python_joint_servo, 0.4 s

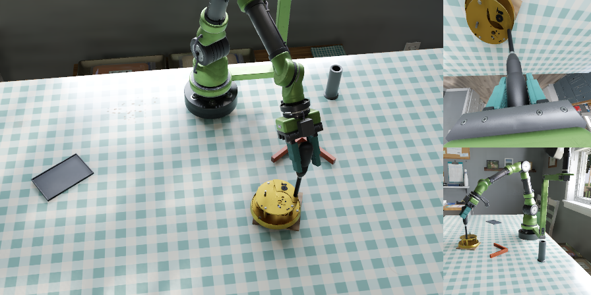R joints -31 10 -8 107 -14 31 4, 460 186 978, 56 16 -82, -28 96 0, 39. Camera 1229 -98 1974, -64 7 -76, 11 99 0
arm.servo_j([-0.538, 0.183, -0.132, 1.875, -0.249, 0.548, 0.069])
arm.gripper.move(0.039)

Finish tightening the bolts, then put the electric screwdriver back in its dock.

arm.servo_j([-0.537, 0.188, -0.132, 1.880, -0.247, 0.540, 0.072])
arm.gripper.move(0.029)
